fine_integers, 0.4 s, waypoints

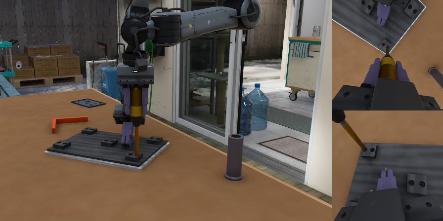R 259 167 33, 32 62 -72, 88 -47 0, 2. L 255 269 161, 0 0 -100, -95 32 0, 35. Base. Camera 517 1144 400, -36 -90 -26, -93 37 1
25890,16739,3281,-22237,-13390,-8999,180,25453,26904,16107,18336,-25472,3,3534,0,0,0

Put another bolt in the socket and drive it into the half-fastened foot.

25816,16561,3083,-22292,-13397,-8968,0,25331,26845,15592,18333,-25474,12,2565,1,-16,1
